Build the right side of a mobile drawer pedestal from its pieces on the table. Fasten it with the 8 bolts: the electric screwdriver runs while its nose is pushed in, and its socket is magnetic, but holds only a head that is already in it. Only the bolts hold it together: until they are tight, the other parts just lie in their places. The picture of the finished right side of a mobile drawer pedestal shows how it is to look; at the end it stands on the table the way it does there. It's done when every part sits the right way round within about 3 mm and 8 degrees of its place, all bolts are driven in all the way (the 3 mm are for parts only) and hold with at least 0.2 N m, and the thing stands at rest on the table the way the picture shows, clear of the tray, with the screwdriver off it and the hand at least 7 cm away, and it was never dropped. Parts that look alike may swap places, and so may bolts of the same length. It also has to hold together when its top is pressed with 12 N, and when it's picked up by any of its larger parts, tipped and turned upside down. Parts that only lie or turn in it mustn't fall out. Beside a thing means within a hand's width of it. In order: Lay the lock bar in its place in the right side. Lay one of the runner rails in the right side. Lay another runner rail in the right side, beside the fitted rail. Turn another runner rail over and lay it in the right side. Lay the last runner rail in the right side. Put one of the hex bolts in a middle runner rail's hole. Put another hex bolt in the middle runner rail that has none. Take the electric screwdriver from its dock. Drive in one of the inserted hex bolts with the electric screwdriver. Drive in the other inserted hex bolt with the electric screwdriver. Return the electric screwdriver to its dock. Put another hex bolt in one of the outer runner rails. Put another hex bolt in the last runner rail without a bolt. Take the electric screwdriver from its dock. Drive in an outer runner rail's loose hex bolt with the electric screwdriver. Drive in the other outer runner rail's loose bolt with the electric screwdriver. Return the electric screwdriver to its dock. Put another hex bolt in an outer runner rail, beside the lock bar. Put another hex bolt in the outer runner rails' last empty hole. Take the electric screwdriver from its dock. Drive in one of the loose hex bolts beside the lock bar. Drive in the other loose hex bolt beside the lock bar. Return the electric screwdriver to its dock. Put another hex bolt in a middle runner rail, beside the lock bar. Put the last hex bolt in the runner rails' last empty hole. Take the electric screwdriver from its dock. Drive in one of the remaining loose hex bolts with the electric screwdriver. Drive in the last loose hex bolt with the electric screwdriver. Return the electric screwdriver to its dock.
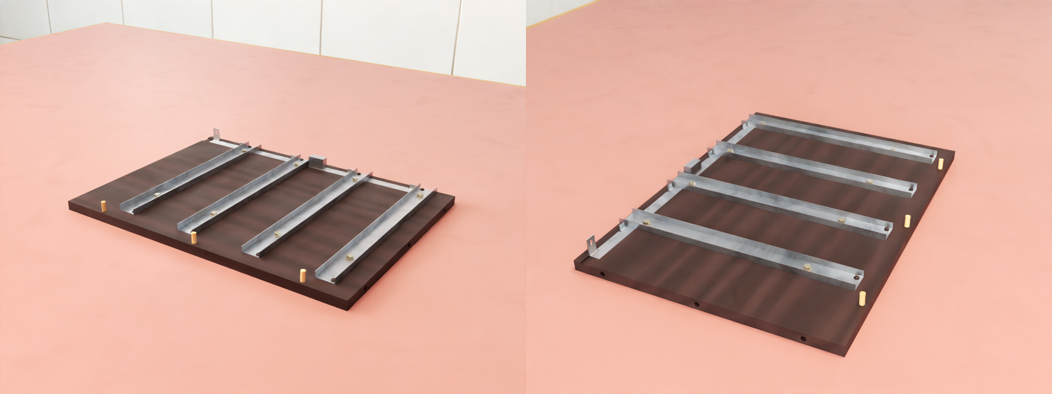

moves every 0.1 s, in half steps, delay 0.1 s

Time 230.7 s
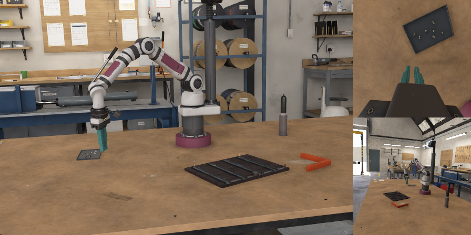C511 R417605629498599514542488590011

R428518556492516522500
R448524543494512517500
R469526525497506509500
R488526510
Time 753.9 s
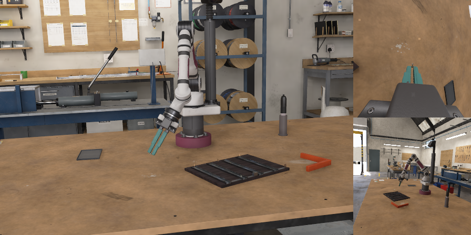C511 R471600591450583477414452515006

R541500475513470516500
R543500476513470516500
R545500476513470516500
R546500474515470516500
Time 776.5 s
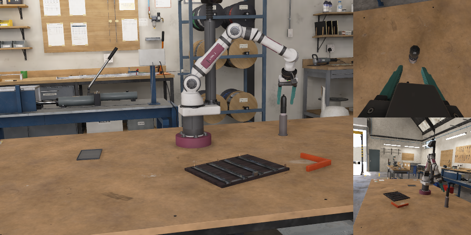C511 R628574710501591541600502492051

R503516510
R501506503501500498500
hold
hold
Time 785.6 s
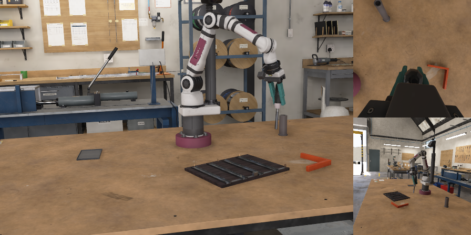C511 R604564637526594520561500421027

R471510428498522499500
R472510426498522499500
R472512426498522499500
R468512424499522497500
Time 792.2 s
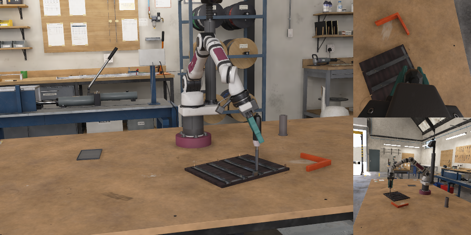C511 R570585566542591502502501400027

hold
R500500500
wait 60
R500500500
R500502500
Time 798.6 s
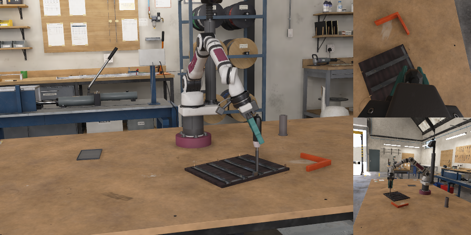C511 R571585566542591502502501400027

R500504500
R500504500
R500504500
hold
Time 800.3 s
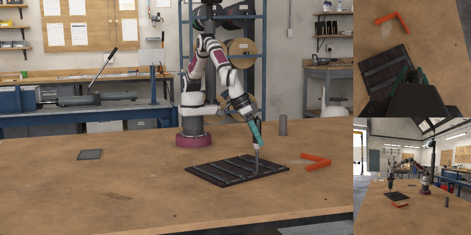C511 R571587566542591502502501400027

hold
hold
hold
hold
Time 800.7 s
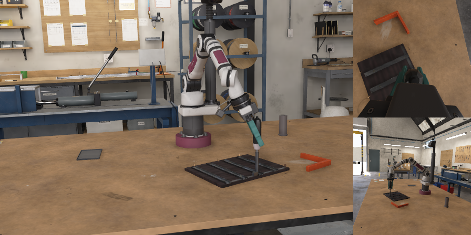C511 R571587566542591502502501400027

hold
hold
hold
hold
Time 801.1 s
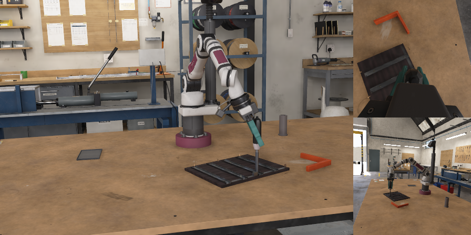C511 R571587566542591502502501400027

R500506500
hold
hold
hold
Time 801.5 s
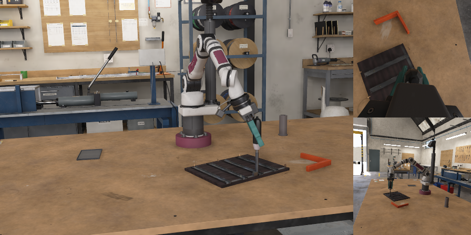C511 R571587566542591502502501400027

hold
hold
hold
hold
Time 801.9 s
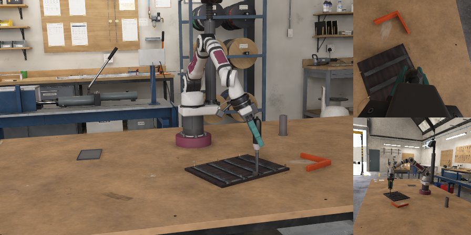C511 R571587566542591502502501400027

R500506500
hold
R500506500
hold
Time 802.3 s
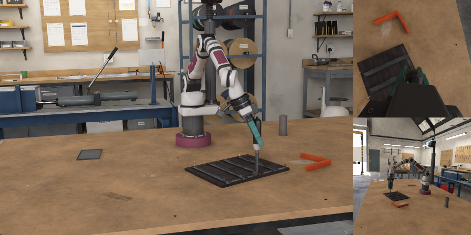C511 R571588566542591502502501400027

R500508500
hold
hold
R500508500
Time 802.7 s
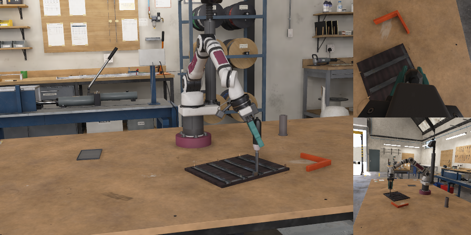C511 R571588566542591502502501400027

hold
hold
R500508500
hold
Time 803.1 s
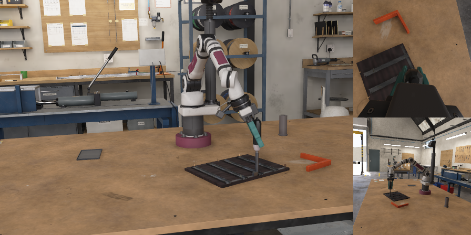C511 R571588566542591502502501400027

hold
hold
R500506500
hold
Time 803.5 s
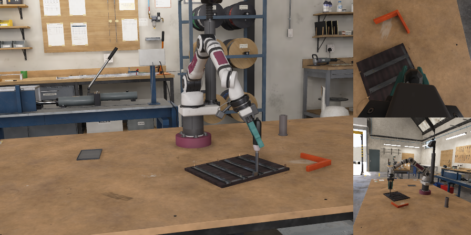C511 R571588566542591502502501400027

hold
hold
hold
hold
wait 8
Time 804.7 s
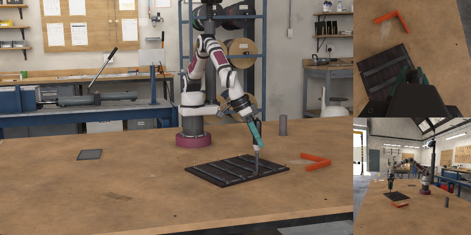C511 R571588567542591502502501400027

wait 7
R500504500500498500500
R500500500500494500500
R499498502
R500498500
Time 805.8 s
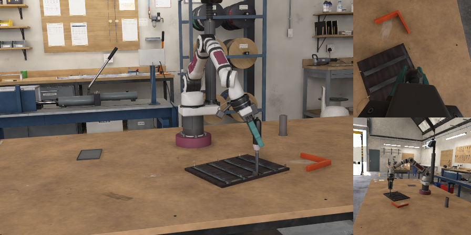C511 R571588567542591503504501400027

R500498500
hold
hold
R500498500
R500496500
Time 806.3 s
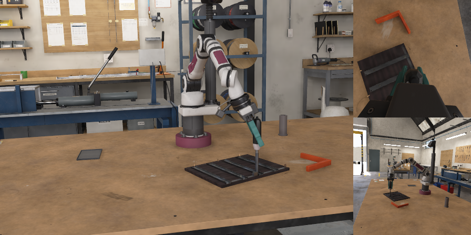C511 R571587567542591503504501400027

hold
hold
R500496500
R500494500
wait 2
R500498500
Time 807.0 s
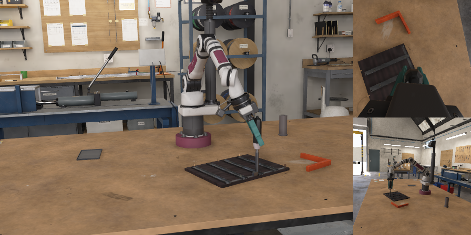C511 R571587567542591503504501400027

R500496500
hold
R500496500
R500496500
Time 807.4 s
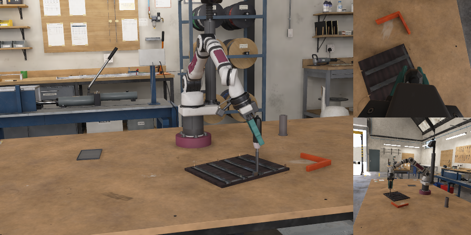C511 R571586567542591503504501400027

hold
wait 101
R496492499
R489480494499504502500
R472474483499510502500
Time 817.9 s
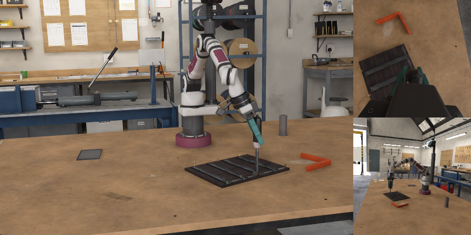C511 R570585566542591503504501400027

R443478464500522500500
R429484455500528500500
R444490462498522499500
R464496476498514499500
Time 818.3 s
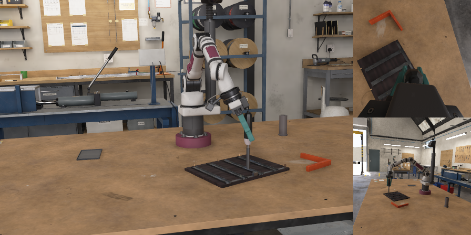C511 R560581559542591497490501400027

R485498490
hold
hold
hold
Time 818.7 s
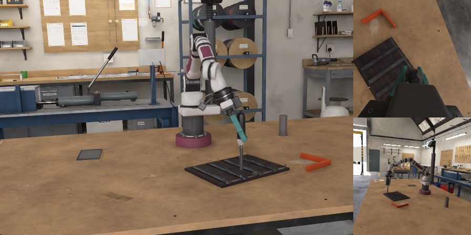C511 R555580556542591494484501401027

hold
R498498499
hold
R500500500
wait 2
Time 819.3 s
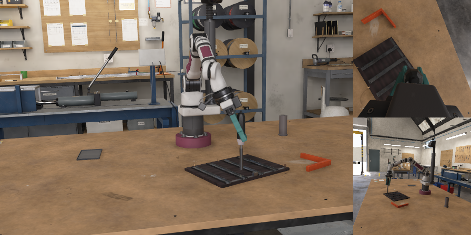C511 R555580556542591494484501401027

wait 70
R498502499
R498506499500502500500
R498510499
R498512499500502500500
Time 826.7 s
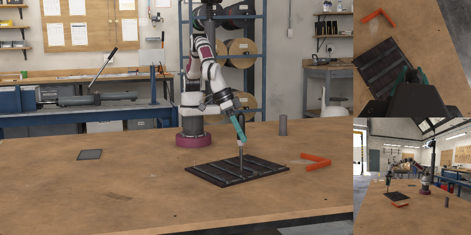C511 R555581556542591494484501401027

R498512499500502500500
R500510500500502500500
R500508500500502500500
R498506499500502500500
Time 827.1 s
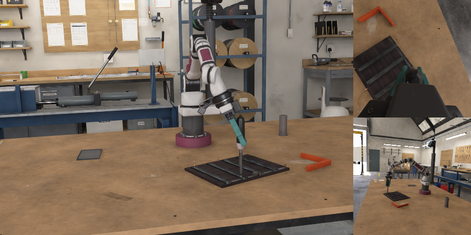C511 R555584556542590493482501402027

hold
hold
hold
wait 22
R500500500500498500500
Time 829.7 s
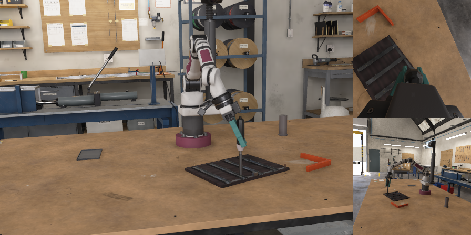C511 R555585556542590493481501402027

R499500502500496500500
R499498502500494500500
R500498500500492500500
R502500501500492500500
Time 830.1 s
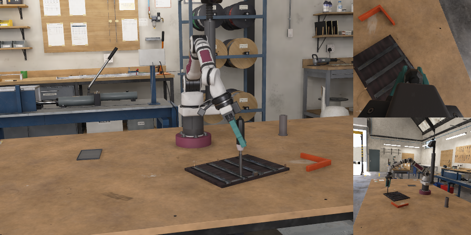C511 R555585556542590495486501401027

hold
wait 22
R500500500
R500502500
R500504500
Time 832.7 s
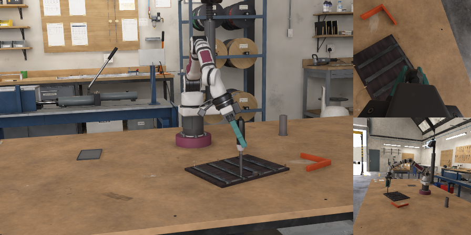C511 R555585556542590495487501401027

R500504500
R500502500
R500504500
hold
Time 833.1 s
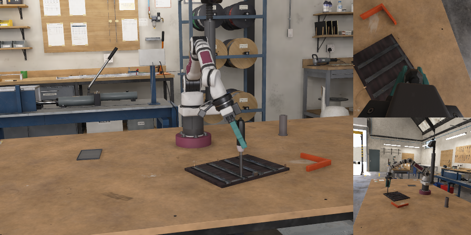C511 R555586556542590496487501401027

R500506500
hold
R500506500
hold
hold
